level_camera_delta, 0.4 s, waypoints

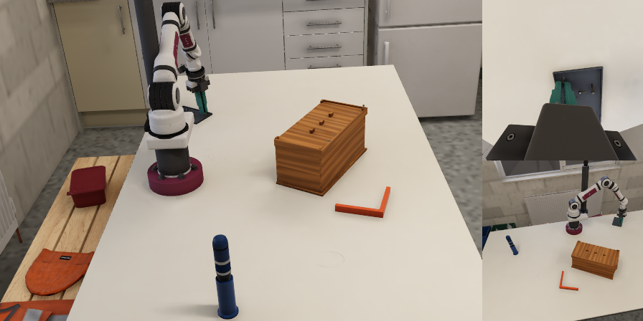R -215 954 2096, 7 99 11, -77 12 -62, 6. Camera 975, -4 49 87, 100 8 0

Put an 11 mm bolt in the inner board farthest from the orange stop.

R598420413521522533494
